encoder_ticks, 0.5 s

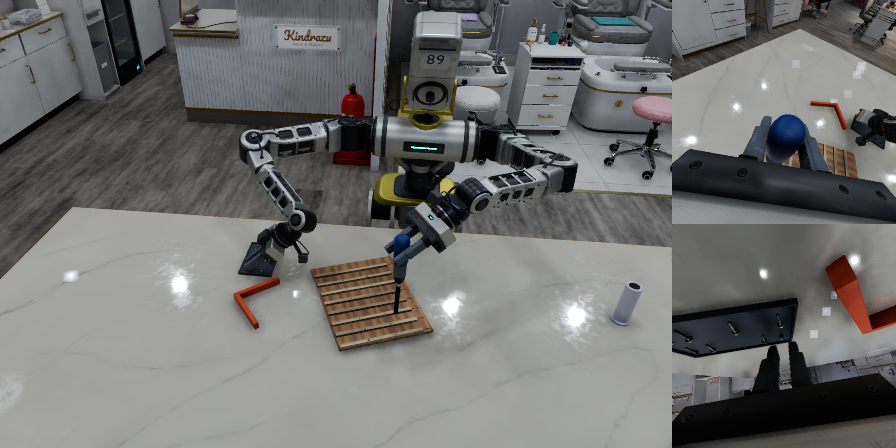R joints 93 67 -116 112 -134 99 131, 409 -459 32, 12 -72 -68, 99 16 0, 14. L joints 101 22 -91 75 -71 38 -12, 600 -56 259, 42 -74 -53, -87 -49 0, 34. Torso joints 288. Base. Camera 1492 -57 940, -82 -12 -57, -15 99 0
3111,2807,733,3322,526,3179,3542,14,3202,2301,1011,2905,1245,2480,1916,34,288,0,0,2048

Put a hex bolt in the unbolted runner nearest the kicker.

3093,2794,731,3309,527,3175,3559,14,3203,2302,1011,2907,1245,2481,1917,0,288,0,0,2048
